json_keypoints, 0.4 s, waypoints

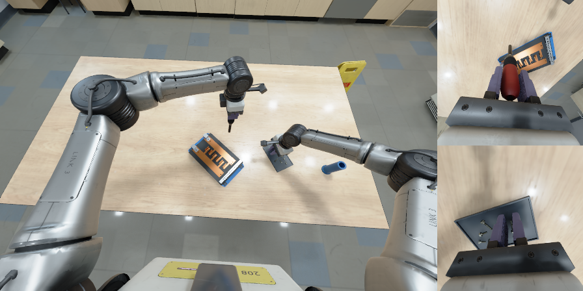R 478 -267 23, -6 17 -98, 95 32 0, 13. L 543 -31 256, 0 -1 -100, -99 -16 0, 30. Base. Camera 216 3 735, 36 2 -93, 5 -100 0
{"right": {"points": [484.9, -286.9, 141.2, 462.5, -272.1, 23.0, 493.6, -261.8, 23.0]}, "left": {"points": [542.9, -30.5, 376.0, 518.3, -35.4, 256.0, 567.5, -27.4, 255.9]}, "base": [0.0, 0.0, 0.000]}

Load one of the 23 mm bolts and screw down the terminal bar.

{"right": {"points": [484.9, -287.6, 136.9, 462.7, -272.9, 18.8, 493.8, -262.6, 18.7]}, "left": {"points": [543.2, -30.6, 376.8, 533.3, -33.1, 256.8, 553.1, -29.9, 256.8]}, "base": [0.0, 0.1, 0.000]}
